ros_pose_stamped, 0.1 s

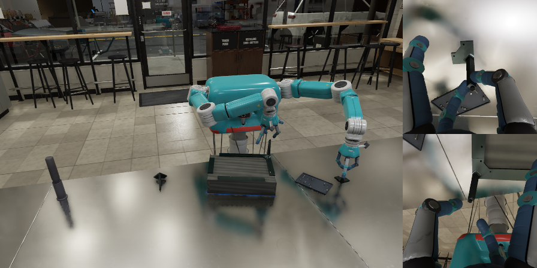R 408 47 205, -21 19 -96, -84 -53 8, 34, tips 0 -23 123, 94 0 110, 0 24 123, -95 0 110. L 580 359 82, 1 0 -100, 61 79 0, 3, tips 0 10 120, 75 0 121, 0 -6 118, -75 0 122. Base. Camera 1515 -421 793, -89 10 -45, 13 99 -3
right_pose: {position: {x: 0.4081, y: 0.0468, z: 0.2049}, orientation: {x: -0.864, y: 0.482, z: 0.140, w: 0.030}}
right_gripper: {position: 0.0337}
right_thumb: {thumb_x: 0.0000, thumb_y: -0.0234, thumb_z: 0.1230}
right_index: {index_x: 0.0944, index_y: 0.0000, index_z: 0.1102}
right_middle: {middle_x: 0.0000, middle_y: 0.0237, middle_z: 0.1230}
right_ring: {ring_x: -0.0946, ring_y: 0.0000, ring_z: 0.1100}
left_pose: {position: {x: 0.5799, y: 0.3591, z: 0.0822}, orientation: {x: 0.324, y: 0.946, z: 0.000, w: 0.004}}
left_gripper: {position: 0.0027}
left_thumb: {thumb_x: 0.0000, thumb_y: 0.0100, thumb_z: 0.1203}
left_index: {index_x: 0.0752, index_y: 0.0000, index_z: 0.1213}
left_middle: {middle_x: 0.0000, middle_y: -0.0061, middle_z: 0.1178}
left_ring: {ring_x: -0.0754, ring_y: 0.0000, ring_z: 0.1216}
base: {forward: 0.0000, left: 0.0000, turn_left: 0.000}

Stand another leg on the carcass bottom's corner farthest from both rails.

right_pose: {position: {x: 0.4083, y: 0.0470, z: 0.2048}, orientation: {x: -0.864, y: 0.482, z: 0.140, w: 0.030}}
right_gripper: {position: 0.0338}
right_thumb: {thumb_x: 0.0000, thumb_y: -0.0235, thumb_z: 0.1229}
right_index: {index_x: 0.0972, index_y: 0.0000, index_z: 0.1074}
right_middle: {middle_x: 0.0000, middle_y: 0.0233, middle_z: 0.1230}
right_ring: {ring_x: -0.0969, ring_y: 0.0000, ring_z: 0.1077}
left_pose: {position: {x: 0.5796, y: 0.3597, z: 0.0799}, orientation: {x: 0.324, y: 0.946, z: -0.001, w: 0.002}}
left_gripper: {position: 0.0000}
left_thumb: {thumb_x: 0.0000, thumb_y: -0.0005, thumb_z: 0.1146}
left_index: {index_x: 0.0764, index_y: 0.0000, index_z: 0.1211}
left_middle: {middle_x: 0.0000, middle_y: 0.0079, middle_z: 0.1098}
left_ring: {ring_x: -0.0754, ring_y: 0.0000, ring_z: 0.1223}
base: {forward: -0.0002, left: 0.0000, turn_left: 0.000}
